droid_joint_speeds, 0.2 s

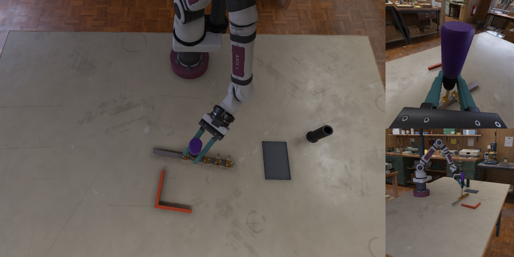R joints -27 32 124 -115 62 -44, 451 13 160, 66 -55 -50, -64 -77 0, 29. Camera 559 9 781, -30 1 -95, -1 100 1

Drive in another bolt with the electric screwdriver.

[0.00, 0.04, 0.00, -0.03, 0.00, 0.04, 1.00]
